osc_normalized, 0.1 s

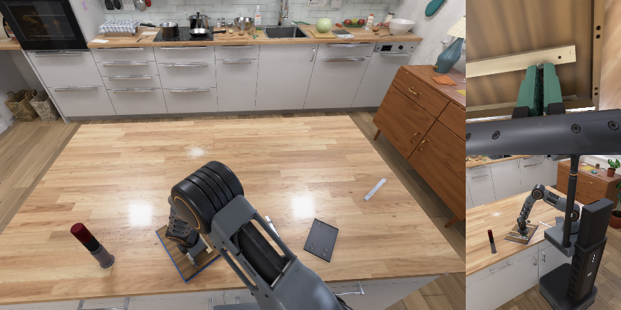R 406 257 25, 14 -20 -97, -82 -57 0, 6. Base. Camera 23 161 829, 73 -5 -68, -7 -100 0

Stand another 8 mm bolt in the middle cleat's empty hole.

[0.000, 0.000, 0.000, 0.000, 0.000, 0.000, 0.55, 0.000, 0.000, 0.000]
